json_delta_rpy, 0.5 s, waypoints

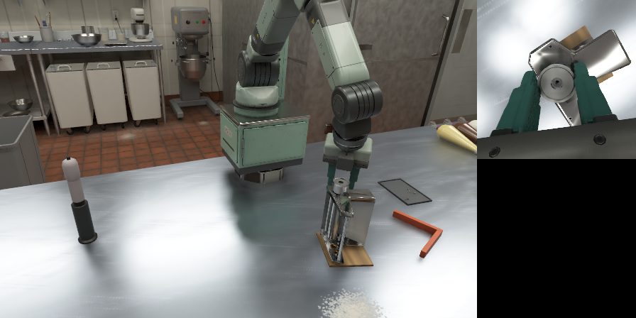R 437 6 196, -24 20 -95, 65 76 0, 38. Camera 975 -466 579, -84 32 -44, 35 94 1

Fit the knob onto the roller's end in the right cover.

{"arm": {"position": {"x": 0.0, "y": 0.0, "z": -2.0}, "grip": 0.00}}
